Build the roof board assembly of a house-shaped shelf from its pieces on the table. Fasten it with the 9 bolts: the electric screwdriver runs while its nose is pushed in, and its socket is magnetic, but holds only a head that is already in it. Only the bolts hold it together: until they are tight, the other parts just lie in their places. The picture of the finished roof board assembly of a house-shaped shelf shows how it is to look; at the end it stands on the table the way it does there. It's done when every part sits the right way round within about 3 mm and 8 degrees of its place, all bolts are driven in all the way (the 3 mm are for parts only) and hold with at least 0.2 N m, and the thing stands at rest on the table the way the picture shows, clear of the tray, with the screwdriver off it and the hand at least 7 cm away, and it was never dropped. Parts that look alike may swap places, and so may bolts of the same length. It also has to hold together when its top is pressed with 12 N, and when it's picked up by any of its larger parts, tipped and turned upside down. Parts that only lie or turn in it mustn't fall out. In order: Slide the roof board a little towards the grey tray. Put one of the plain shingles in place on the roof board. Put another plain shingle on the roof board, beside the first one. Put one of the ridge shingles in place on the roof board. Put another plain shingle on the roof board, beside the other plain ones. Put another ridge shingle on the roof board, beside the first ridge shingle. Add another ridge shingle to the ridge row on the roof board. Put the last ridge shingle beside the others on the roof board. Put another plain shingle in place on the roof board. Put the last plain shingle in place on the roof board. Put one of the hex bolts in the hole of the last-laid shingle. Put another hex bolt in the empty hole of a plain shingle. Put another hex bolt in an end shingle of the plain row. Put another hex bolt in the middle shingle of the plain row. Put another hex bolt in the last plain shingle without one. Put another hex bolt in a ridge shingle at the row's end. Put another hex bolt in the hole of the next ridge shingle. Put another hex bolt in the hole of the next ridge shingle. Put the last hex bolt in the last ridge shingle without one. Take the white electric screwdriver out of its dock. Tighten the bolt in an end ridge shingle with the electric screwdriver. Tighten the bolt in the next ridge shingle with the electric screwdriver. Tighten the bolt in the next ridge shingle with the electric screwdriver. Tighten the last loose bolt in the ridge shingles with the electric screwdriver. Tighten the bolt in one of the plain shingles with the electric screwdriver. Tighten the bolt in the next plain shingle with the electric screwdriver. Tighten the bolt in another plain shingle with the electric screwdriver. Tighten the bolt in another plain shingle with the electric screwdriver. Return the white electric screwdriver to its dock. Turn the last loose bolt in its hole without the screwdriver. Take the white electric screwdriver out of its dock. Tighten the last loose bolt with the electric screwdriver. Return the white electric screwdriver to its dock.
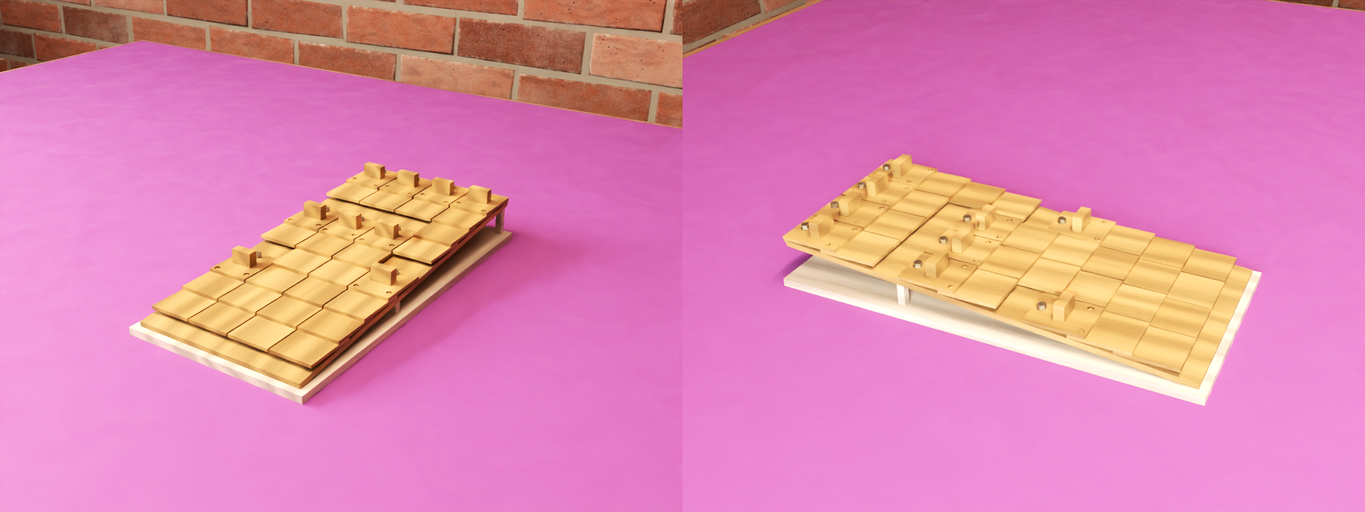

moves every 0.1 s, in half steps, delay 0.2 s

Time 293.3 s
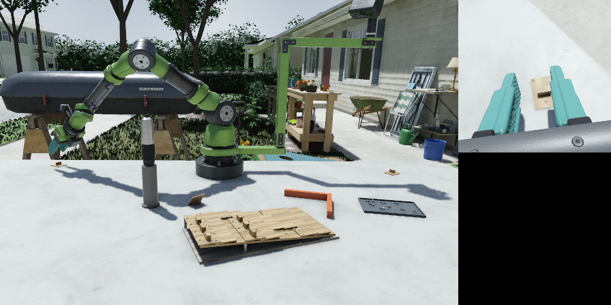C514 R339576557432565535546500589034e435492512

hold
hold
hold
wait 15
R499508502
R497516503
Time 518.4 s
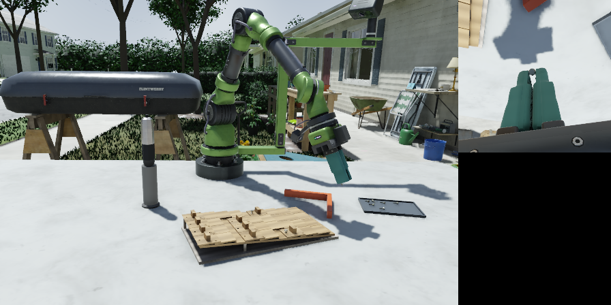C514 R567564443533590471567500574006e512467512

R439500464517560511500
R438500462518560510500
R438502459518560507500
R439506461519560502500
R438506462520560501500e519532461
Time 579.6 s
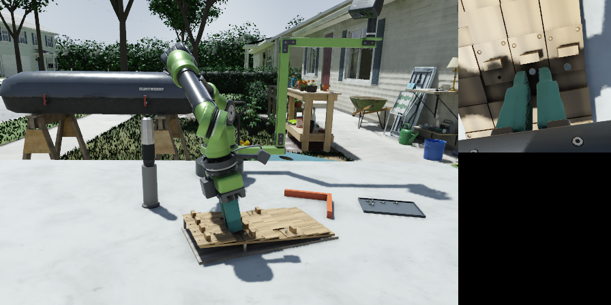C514 R504582418519598507535500406012e467495481

hold
hold
hold
hold
hold
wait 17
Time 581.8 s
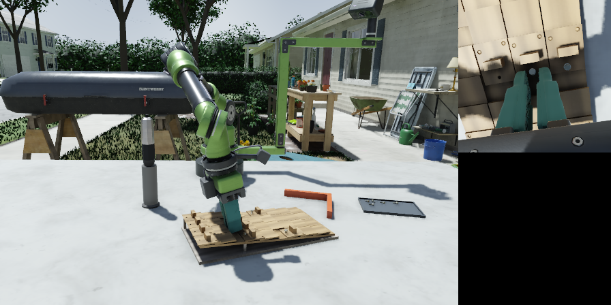C514 R504582418519598507535500406012e467495481

hold
hold
hold
hold
hold
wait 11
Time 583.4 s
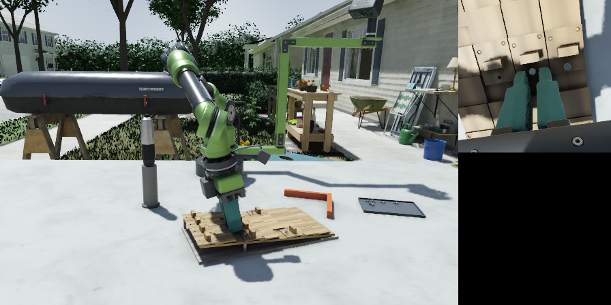C514 R504582418519598507535500406012e467495481

hold
hold
hold
hold
hold
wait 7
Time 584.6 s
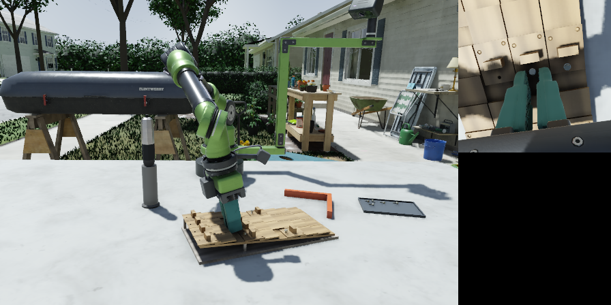C514 R504582418519598507535500406012e467495481

hold
hold
hold
hold
hold
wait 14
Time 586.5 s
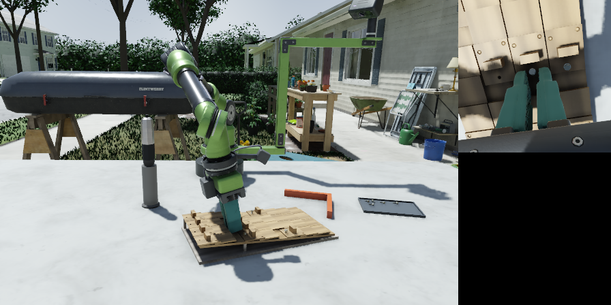C514 R504582418519598507535500406012e467495481

hold
hold
hold
hold
hold
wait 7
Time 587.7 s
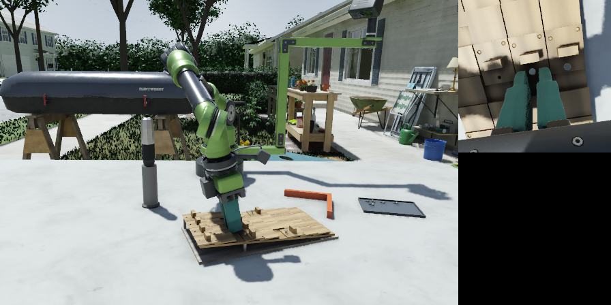C514 R504582418519598507535500406012e467495481

hold
hold
hold
hold
hold
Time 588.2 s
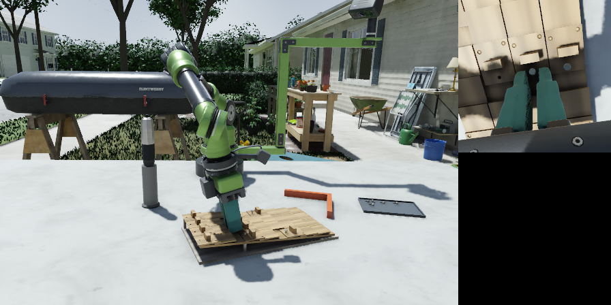C514 R504582418519598507535500406012e467495481

hold
hold
hold
hold
hold
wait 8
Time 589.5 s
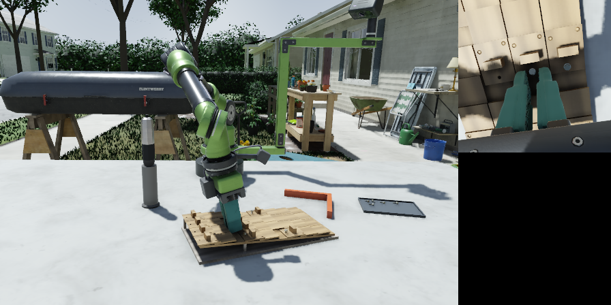C514 R504582418519598507535500406012e467495481

hold
hold
hold
hold
hold
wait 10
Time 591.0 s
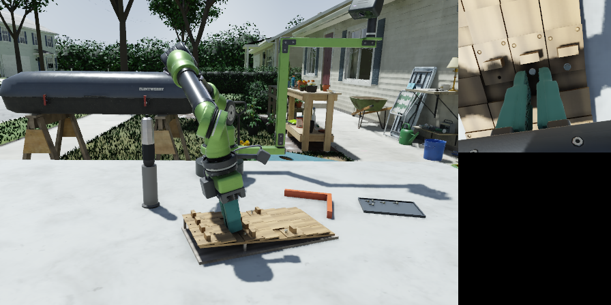C514 R504582418519598507535500406012e467495481

hold
hold
hold
hold
hold
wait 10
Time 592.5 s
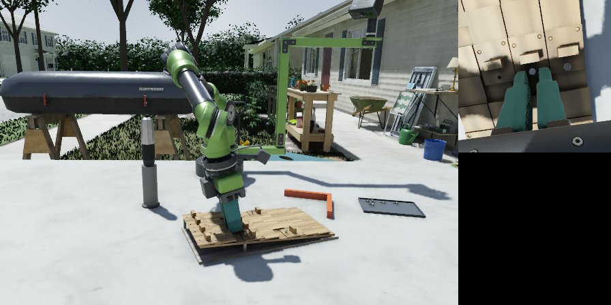C514 R504582418519598507535500406012e467495481

hold
hold
hold
hold
hold
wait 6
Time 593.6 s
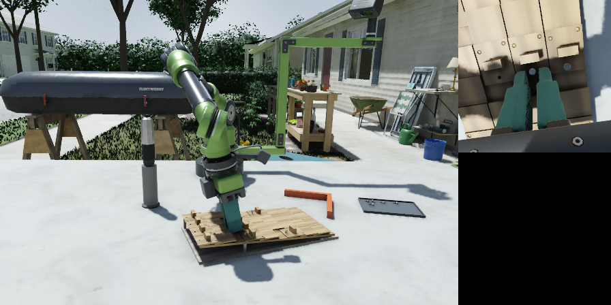C514 R504582418519598507535500406012e467495481

hold
hold
hold
hold
hold
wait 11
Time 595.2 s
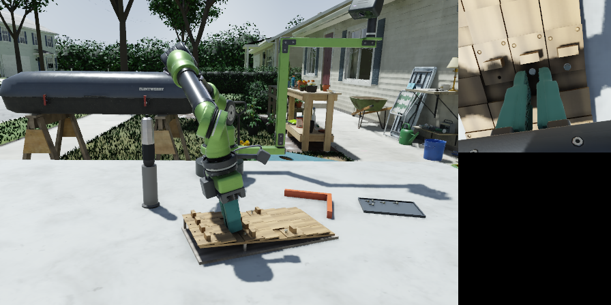C514 R504582418519598507535500406012e467495481

hold
hold
hold
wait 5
R501494498
R501480498
